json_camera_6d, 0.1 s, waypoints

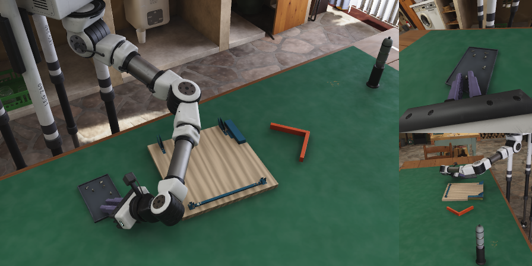R -252 201 1084, -79 8 61, 45 -60 66, 14. Base. Camera 896, 0 -74 -67
{"arm": {"position": [-0.252, 0.201, 1.084], "rotation": [-0.420, -0.797, -0.434, 0.454, -0.599, 0.659], "gripper": 0.014}, "base": [0.000, 0.000, 0.000]}

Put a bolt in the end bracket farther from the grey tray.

{"arm": {"position": [-0.252, 0.201, 1.085], "rotation": [-0.416, -0.801, -0.430, 0.467, -0.594, 0.655], "gripper": 0.011}, "base": [0.000, -0.001, 0.000]}
